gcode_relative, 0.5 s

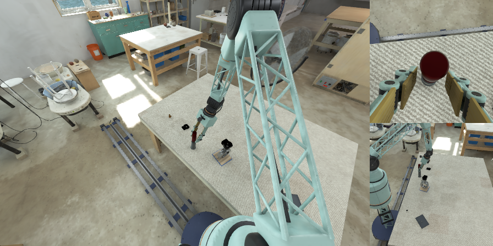R 636 262 153, -25 28 -92, 75 66 0, 56. Base. Head 12 50. Camera 55 226 1014, 63 13 -77, 21 -98 0

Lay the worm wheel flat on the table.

G91 G1 X17.3 Y-20.9 Z26.8
